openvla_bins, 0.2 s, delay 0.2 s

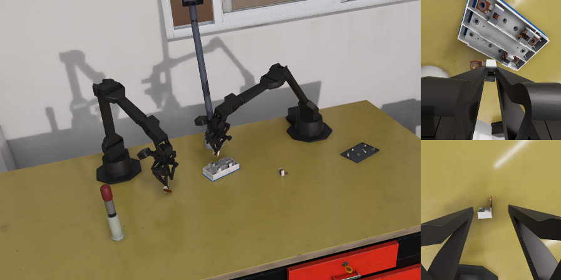R -175 168 1853, 10 86 49, -36 49 -79, 46. L 28 42 1964, -8 78 62, -49 51 -70, 11. Camera 1095, -10 -87 -49

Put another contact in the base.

128 128 128 128 128 128 178 133 128 132 116 163 135 5
